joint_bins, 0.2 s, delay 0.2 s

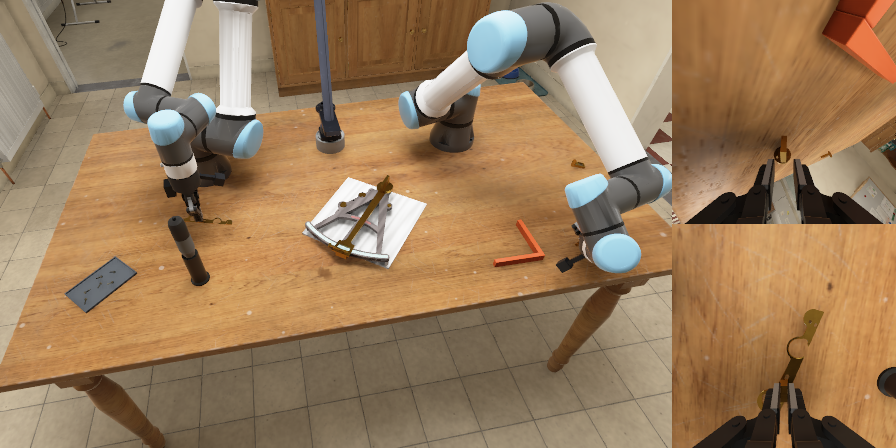R joints -28 -24 150 126 91 56, 334 -423 837, -1 -2 -100, 99 10 -1, 7. L joints -13 42 81 86 126 -74, 622 561 811, -61 46 -65, -79 -42 45, 20. Camera 1204 -166 1625, -69 10 -72, 17 98 -3

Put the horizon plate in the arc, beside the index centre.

163 139 121 134 129 146 0 128 128 128 128 128 128 60
